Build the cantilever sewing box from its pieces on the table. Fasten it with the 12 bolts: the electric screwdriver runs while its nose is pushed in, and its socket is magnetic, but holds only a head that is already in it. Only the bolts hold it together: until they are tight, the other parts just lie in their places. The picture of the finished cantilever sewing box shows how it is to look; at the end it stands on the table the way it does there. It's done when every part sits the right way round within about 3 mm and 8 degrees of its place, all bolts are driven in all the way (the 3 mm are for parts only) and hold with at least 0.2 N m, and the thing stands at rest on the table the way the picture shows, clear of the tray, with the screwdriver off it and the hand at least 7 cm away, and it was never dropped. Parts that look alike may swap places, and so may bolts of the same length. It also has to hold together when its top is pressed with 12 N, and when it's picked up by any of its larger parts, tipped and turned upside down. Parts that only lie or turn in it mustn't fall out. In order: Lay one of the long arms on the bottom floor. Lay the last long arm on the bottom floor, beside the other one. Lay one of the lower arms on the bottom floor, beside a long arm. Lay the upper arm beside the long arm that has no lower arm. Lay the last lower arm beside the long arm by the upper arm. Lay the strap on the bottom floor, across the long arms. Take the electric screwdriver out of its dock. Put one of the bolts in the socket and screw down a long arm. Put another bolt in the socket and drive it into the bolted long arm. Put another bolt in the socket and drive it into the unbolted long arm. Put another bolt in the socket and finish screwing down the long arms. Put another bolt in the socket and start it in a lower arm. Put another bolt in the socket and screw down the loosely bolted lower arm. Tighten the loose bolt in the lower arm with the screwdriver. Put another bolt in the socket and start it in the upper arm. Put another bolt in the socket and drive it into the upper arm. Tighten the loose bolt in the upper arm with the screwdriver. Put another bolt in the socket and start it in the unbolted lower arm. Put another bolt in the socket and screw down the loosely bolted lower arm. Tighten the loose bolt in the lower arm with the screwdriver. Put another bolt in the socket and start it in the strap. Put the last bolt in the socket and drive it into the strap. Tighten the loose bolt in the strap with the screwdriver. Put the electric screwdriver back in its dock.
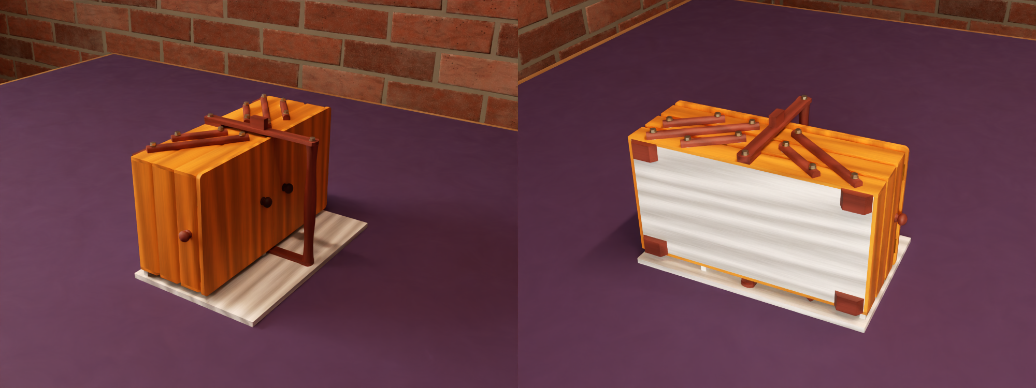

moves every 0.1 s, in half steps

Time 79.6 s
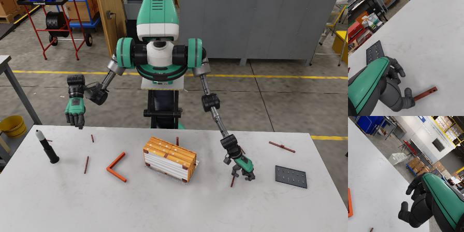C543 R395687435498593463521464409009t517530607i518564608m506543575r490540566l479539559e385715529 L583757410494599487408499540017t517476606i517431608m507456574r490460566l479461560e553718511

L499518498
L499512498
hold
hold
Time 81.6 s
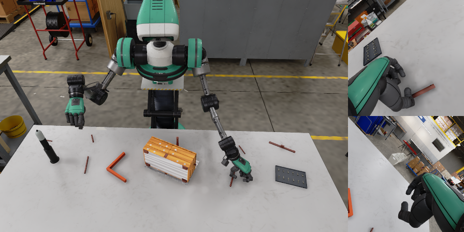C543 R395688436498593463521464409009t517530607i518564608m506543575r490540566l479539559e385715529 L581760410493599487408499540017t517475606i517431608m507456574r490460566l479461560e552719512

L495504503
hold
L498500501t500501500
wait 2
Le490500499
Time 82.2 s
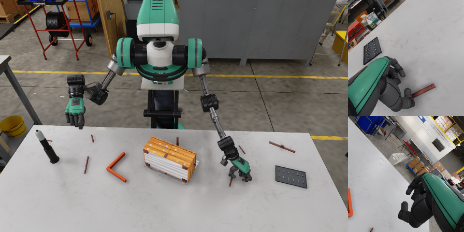C543 R395687435498593463521464409009t517530607i518564608m506543575r490540566l479539559e385715529 L580761411493599487408499540017t516476606i517431608m507456574r490460566l479461560e552720513

Lt501501501
L498492501
L500484500
L500476500
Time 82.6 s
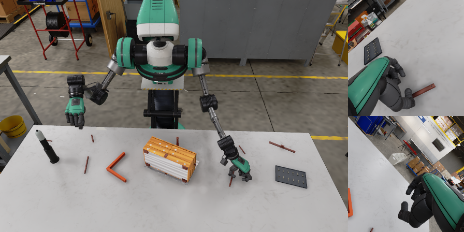C543 R395688435498593463521464409009t517530607i518564608m506543575r490540566l479539559e385715529 L580759411493599487408499540018t517476607i517431608m507456574r490460566l479461560e551720512

L500474500t500499500
L500482500
Lt500499499
hold
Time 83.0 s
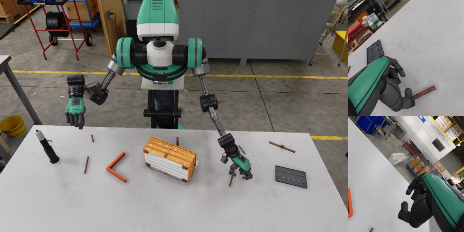C543 R395687435498593463521464409009t517530607i518564608m506543575r490540566l479539559e385715529 L580756411494599487408499540017t517475607i517431608m507456574r490460566l479461560e551719512

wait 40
Li500501499
L495500503t499499500i500502499
L488504507497500502500t500496499i501505498m500500498r500500498l500500499
L479508511494500501500t501489497i502510496m500500497r500500497l501500497
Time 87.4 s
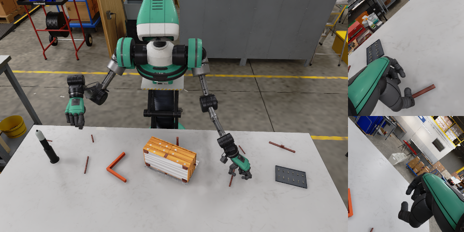C543 R395688435498593463521464409009t517530607i518564608m506543575r490540566l479539559e385715529 L579756411493599486408499540015t517474606i517433607m507456574r490460566l479461559e550720513

L471510513492500502500t502482493i503517492m500500497r500500497
L471512513492500502500t502483493i503515493m500500497r500500497l501499497
L476514510t501487495i502511496m500500497r500500497l501500497e503520520
L485512507497500502500t499510505i498490506m500500502r500500502l500500502
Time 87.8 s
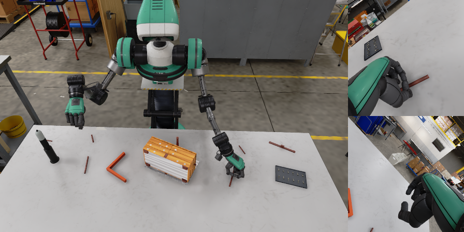C543 R395688435498593463521464409009t517530607i518564608m506543575r490540566l479539559e385715529 L574758413492598481408500540000t519459601i520447601m507456570r490460562l479460556e549725518

L495512503i498490506m500500505r500499504l500501503
L498512501t499510504i498491505
L500514500r500500502l500500502
L500510500
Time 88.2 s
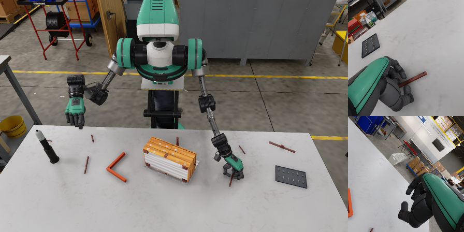C543 R395687435498593463521464409009t517530607i518564608m506543575r490540566l479539559e385715529 L573762414491598480408500540007t517469606i518437608m507456574r490459566l479461559e549726519

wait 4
Li499499500
hold
hold
Lt500501501
L500504500
hold
hold
hold
Li499500501
Lt500501502
Lt500498501i500502501
Lt500498500i500502500
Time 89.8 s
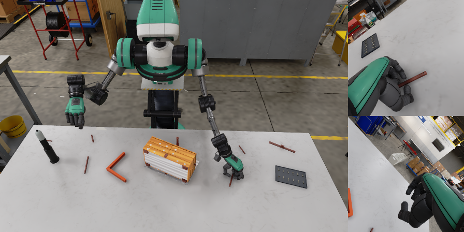C543 R395687436498593462521464409009t517530607i518564608m506543575r490540566l479539559e385715529 L573762414491598480408500540007t517468607i518438608m507456574r490460566l479461560e549726518

Lt501496498i501504498m500500497r500500498l500499498
Lt501495498i501505498r500500497l501500497
Lm500500497r500500497l501500497
Lm500500497r500500497l501499497
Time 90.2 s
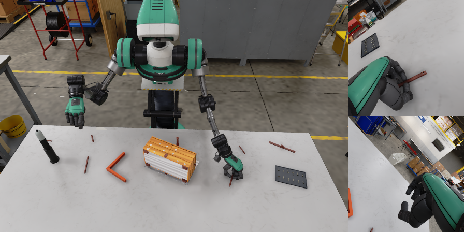C543 R395688436498593463521464409009t517530607i518564608m506543575r490540566l479539559e385715529 L573762414491598480408500540000t518464605i519442606m507456571r490460563l479461556e549726518

Lt500498500m500500497r500500497l501500498
Li500502500m500500497r500500497l500500498
Lt499498500m500500497r500500497l500500498
Li500502500m500500497l500500498
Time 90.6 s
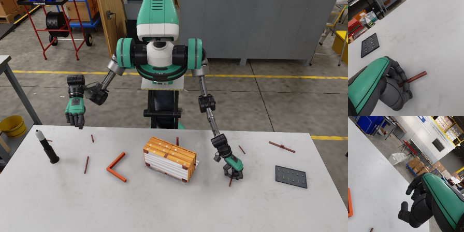C543 R395687436498593463521464409009t517530607i518564608m506543575r490540566l479539559e385715529 L573762414491598480408500540000t518462605i519443606m507456567r490460559l479460554e549726518

Lt500497499i501503499m500500497r500499497l500499498
Lm500500497
Ll500499499
Li500503499m500499498r499499499l500499499
hold
Lr500499499l500499499
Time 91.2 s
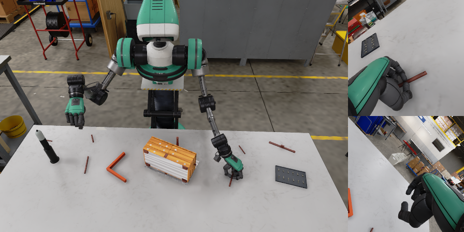C543 R395687436498593463521464409009t517530607i518564608m506543575r490540566l479539559e385715529 L573762414491598480408500540000t518462605i519443607m507455563r490458556l478458551e549726518

Lr500498499
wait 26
L501498502
L501488502
L498474501500502500500
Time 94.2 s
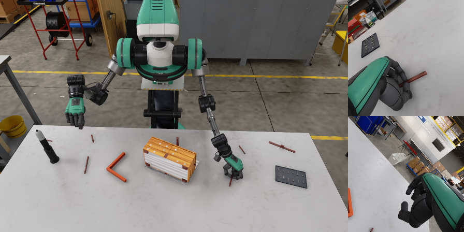C543 R395688435498593463521464409009t517530607i518564608m506543575r490540566l479539559e385715529 L573761414491598481408500540000t518462605i519443607m507455563r490457556l478458551e549726519

L497454499500510500500
L496440500500522500500
L494422501500538500500
L494410501498548501500
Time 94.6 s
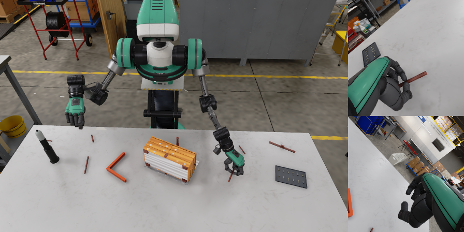C543 R395687435498593463521464409009t517530607i518564608m506543575r490540566l479539559e385715529 L571750414488598482415500553000t518462605i519443607m507455563r490457556l478458551e552726519

L493400500498554501500
L490398499498554501500
L488398500498554501500
L486400499499556503500
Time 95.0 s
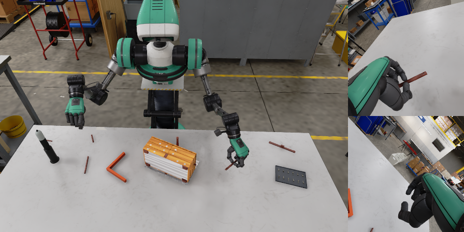C543 R395687435498593463521464409009t517530607i518564608m506543575r490540566l479539559e385715529 L569729414482598487442500581000t518462605i519443607m507455563r490457556l478458551e558721516

L481408500499556503500
L469420500499556503500
L457438503499556503500
L442454505499558503500
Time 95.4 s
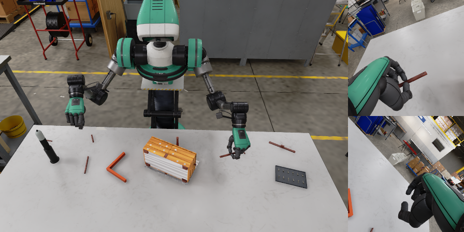C543 R395687435498593463521464409009t517530607i518564608m506543575r490540566l479539559e385715529 L563712414477597495479500598000t518462605i519443607m507455563r490457556l478458551e561713510

L425474508499558503500
L413488507499556503500
L406498508501556502500
L404500508501556502500
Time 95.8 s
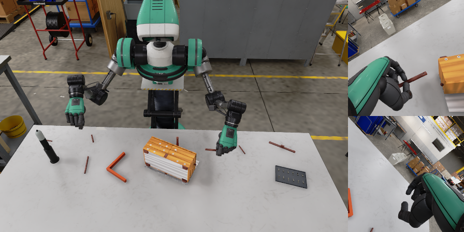C543 R395688436498593463521464409009t517530607i518564608m506543575r490540566l479539559e385715529 L548709416476597503514501599000t518462605i519443607m507455563r490457556l478458551e558710506

L404500508499556503500
L404498508499556503500
L404498508501556502500
L406500508500556500500
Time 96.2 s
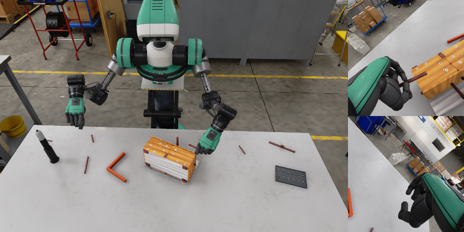C543 R395687435498593463521464409009t517530607i518564608m506543575r490540566l479539559e385715529 L525709418479597514557500582000t518462605i519443607m507455563r490457556l478458551e551705502

L411508508498556501500e470464478
L420518507499554503500e480460479
L438530506501548502500e490460483
L458542505501540502500
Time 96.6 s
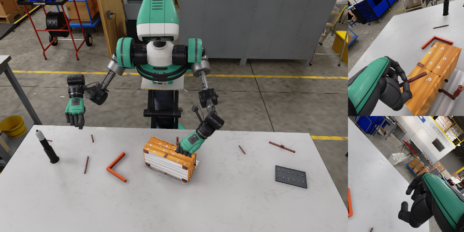C543 R395688436498593463521464409009t517530607i518564608m506543575r490540566l479539559e385715529 L509713420486597521584500554000t518462605i519443607m507455563r490457556l478458551e546697497

L479544501501524502500e499488494
L491540501499510503500
L500534500i501503499
L498524501
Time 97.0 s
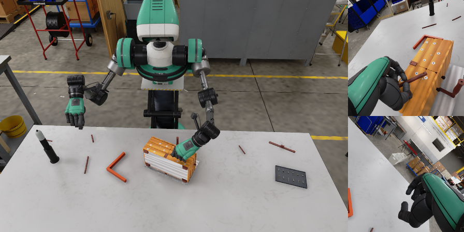C543 R395688435498593463521464409009t517530607i518564608m506543575r490540566l479539559e385715529 L506721420488597523590501544000t518462605i519443607m507455563r490457556l478458551e546697497

Lt500496499
Li500504498
hold
Lt501496498
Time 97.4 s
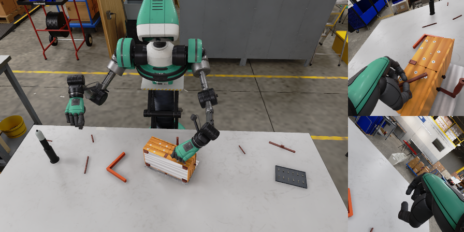C543 R395687435498593463521464409009t517530607i518564608m506543575r490540566l479539559e385715529 L506723420487597522590502544000t518462606i519444607m507455563r490457556l478458551e546697497

L503500501
hold
hold
hold
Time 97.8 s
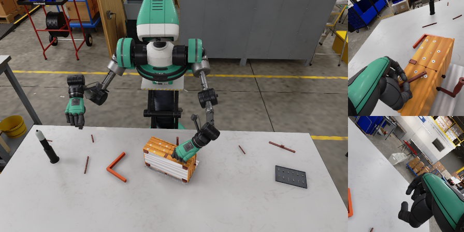C543 R395688435498593463521464409009t517530607i518564608m506543575r490540566l479539559e385715529 L506723420487597522590502544000t518462606i519444607m507455563r490457556l478458551e546697497

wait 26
L498500501502502499500
L498502501502506499500
L498504501502510499500
L498506501500510500500
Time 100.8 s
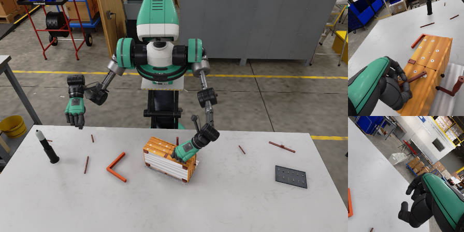C543 R395688435498593463521464409009t517530607i518564608m506543575r490540566l479539559e385715529 L506723420489596524591501541000t518462606i519444607m507455563r490457556l478458551e545695496

L498506501500508500500
hold
hold
hold
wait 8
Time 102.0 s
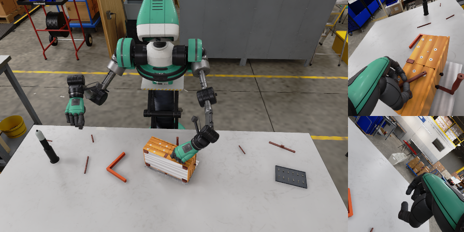C543 R395688435498593463521464409009t517530607i518564608m506543575r490540566l479539559e385715529 L506724420490596524593501538000t518462606i519444607m507455563r490457556l478458551e544694496

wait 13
Li501504499
hold
Lt500495497
hold
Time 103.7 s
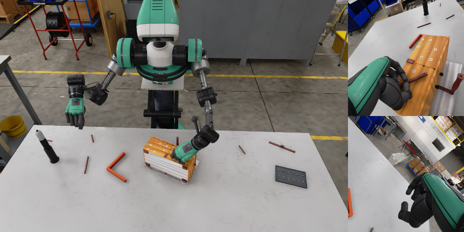C543 R395688435498593463521464409009t517530607i518564608m506543575r490540566l479539559e385715529 L506724420490596524593501538000t518462606i519444608m507455563r490457556l478458551e544694496

Li500504498
hold
hold
hold
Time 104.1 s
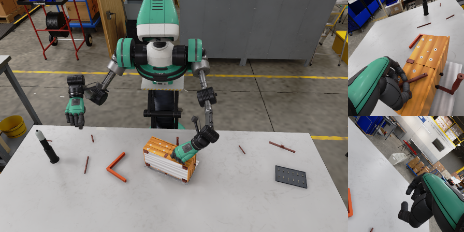C543 R395688435498593463521464409009t517530607i518564608m506543575r490540566l479539559e385715529 L506724420490596524593501538000t518462606i519444608m507455563r490457556l478458551e544694496

Li501504497
hold
Lt501495498
hold
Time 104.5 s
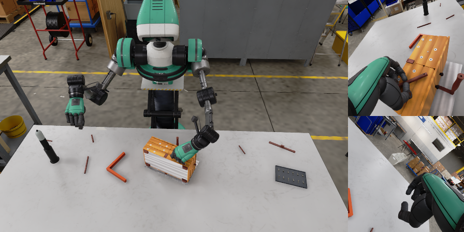C543 R395688435498593463521464409009t517530607i518564608m506543575r490540566l479539559e385715529 L506724420490596524593501538000t518462606i519444608m507455563r490457556l478458551e544694496

hold
hold
hold
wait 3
L503500501
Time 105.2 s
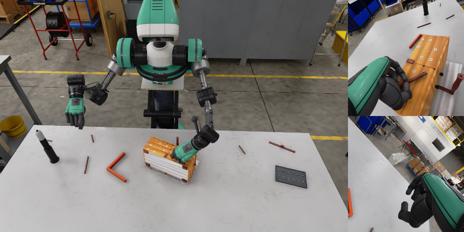C543 R395688435498593463521464409009t517530607i518564608m506543575r490540566l479539559e385715529 L506724420490596524593501538000t518462606i519444608m507455563r490457556l478458551e544694496

L503502501500498500500
L503504501
hold
L500500500
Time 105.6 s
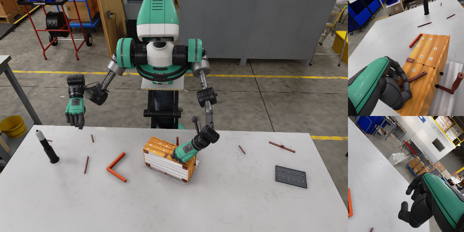C543 R395688435498593463521464409009t517530607i518564608m506543575r490540566l479539559e385715529 L506725420489596524592501538000t518462606i519444607m507455563r490457556l478458551e544695496

hold
hold
hold
Lt500495497
hold
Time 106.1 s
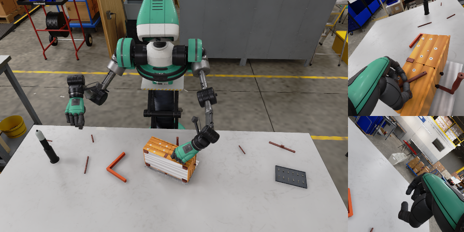C543 R395688435498593463521464409009t517530607i518564608m506543575r490540566l479539559e385715529 L506725420489596524592501538000t518462606i519444607m507455563r490457556l478458551e544695496

hold
hold
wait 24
Lt500496498i500503499
Lt500498499i500501499
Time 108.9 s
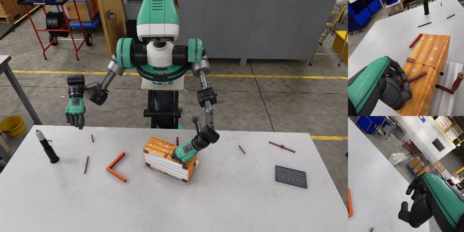C543 R395688435498593463521464409009t517530607i518564608m506543575r490540566l479539559e385715529 L506725420489596524592501538000t518462606i519444608m507455563r490457556l478458551e544695496

Lt500501500i500499500
hold
Lt500503500i500498500
Lt500503500i500497500m500501503r500501502l500501501
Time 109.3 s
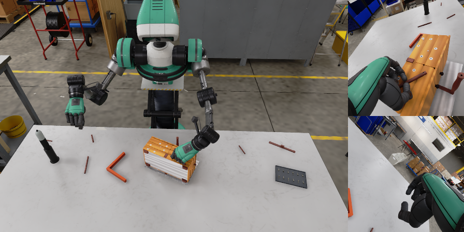C543 R395688435498593463521464409009t517530607i518564608m506543575r490540566l479539559e385715529 L506725420489596524592501538000t518463606i519443608m507455563r490457556l478458551e544695496

Lm500501507r500503503l501503503
Lm500502507r500502506l500501504
Lt499501500m499500506r500501504l500501503
L501498502m499500505l501501505
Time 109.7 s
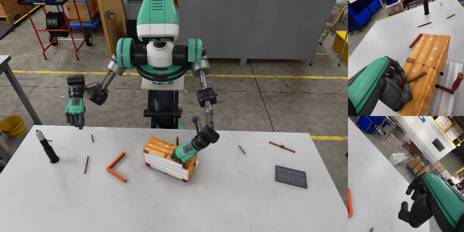C543 R395688435498593463521464409009t517530607i518564608m506543575r490540566l479539559e385715529 L506725420489596524592501538003t518466606i519440608m506457571r490459561l478460555e544695496

L501496502r500500502
L500490500m500500502l501500504
L500486500r500500502l500500502
L498490501r500500502
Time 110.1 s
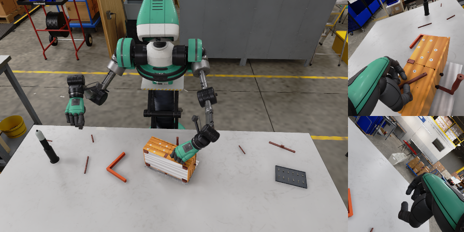C543 R395688435498593463521464409009t517530607i518564608m506543575r490540566l479539559e385715529 L506723420489596524592501539003t517466606i519440608m506457574r490460564l479461559e544694496

Lr500500502
Lm500500501r500500502
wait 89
R500498500 L500498500
R500488500 L500488500
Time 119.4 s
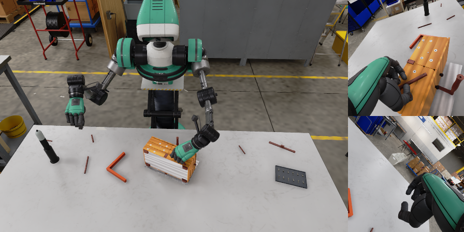C543 R395687435498593463521464409009t517530607i518564608m506543575r490540566l479539559e385715529 L506723420489596524592501539003t517466606i519440608m506457574r490460566l479461559e544694496

R498476501502502499500t500499500i500501500 L501476502
R487470506502514496500 L506464501498498501500
R475472509504526495500t500498500i500502500 L514456503497492502500t500501500i499499500
R461484512507540493500 L535452507489480502500
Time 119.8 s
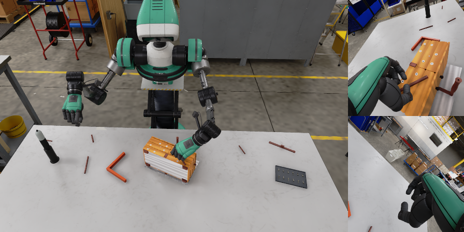C543 R392683436496593465511465407010t517529607i518565608m506543575r490540566l479539559e384712527 L507716421488597523591502541003t517466606i518440608m506457574r490460566l479461559e546694496

R450498514511550491500t500498500i500502500 L558452511483468503500t500502500i499498500e566550535
R446506515512556488500t500498500 L577450514477458505500t500502500i500498500
R444506516510558489500t500498500i500502500 L582446515474452504500t501502500i500498500
R442506517510558489500t500498500 L582446518473452502500t500502500
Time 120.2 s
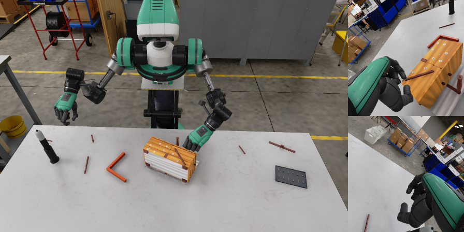C543 R381683439492596474473473408014t517527607i518567608m506543575r490540566l479539559e383710526 L521706422482598503576512563007t517468606i518437608m506457574r490460566l479461560e560705504

R442506517510558489500i499502500 L580446516474452500500
R442506517509558488500t499498500 L579448514473452498500
R442506517506556487500 L579450514474452495500
R441508515503556486500 L572452514475456494500
